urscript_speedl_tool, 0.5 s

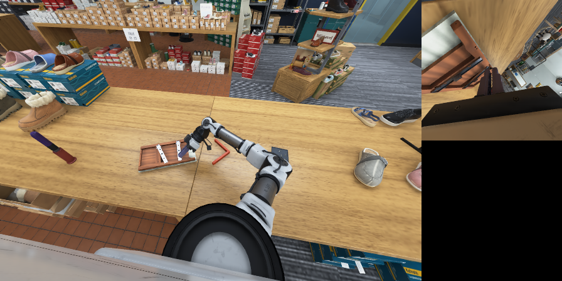R -160 624 426, -69 61 -40, 17 -39 -90, 5. Base. Head 9 50. Camera 704, 0 77 64, 100 0 0

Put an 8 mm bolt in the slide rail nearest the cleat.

speedl(in_tool([0.160, 0.046, -0.162, 0.26, 0.28, 0.70]), a=5)
rq_move(255)
set_base([0.000, 0.000, 0.000])
set_head([0.00, 0.00])
